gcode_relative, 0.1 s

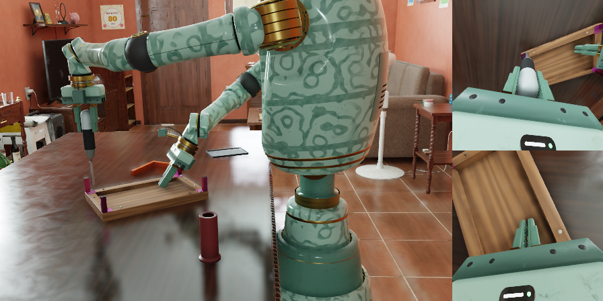R 462 63 26, 45 38 -81, 63 -77 -1, 4. L 633 179 216, 1 -2 -100, -95 -30 0, 32. Base. Camera -227 1250 483, 36 -90 -26, -93 -37 -3

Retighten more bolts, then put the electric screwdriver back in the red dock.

T1 G91 G1 X0.0 Y0.0 Z0.0 A0.0 B0.0 C0.0 S7.1
T2 G91 G1 X0.0 Y0.0 Z0.0 A0.0 B0.0 C0.0 S22.6
